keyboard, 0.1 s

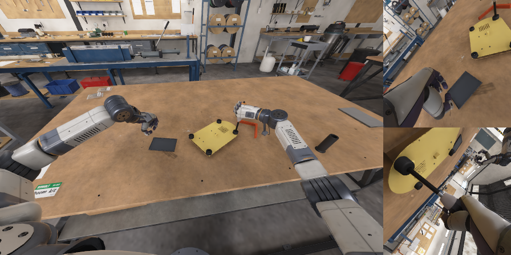R 263 403 635, -14 8 99, -98 11 -15, 0, tips 35 64 103, 20 38 68, 5 37 67, -10 33 63, -22 31 61. L -194 438 457, 0 100 -1, -37 0 -93, 3, tips 18 -34 106, 18 -60 108, 6 -44 74, -10 -40 66, -22 -39 59. Base. Head 12 42. Camera 581, 0 67 75, 100 0 0

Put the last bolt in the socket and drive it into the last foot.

R> f1 index 2 0 0
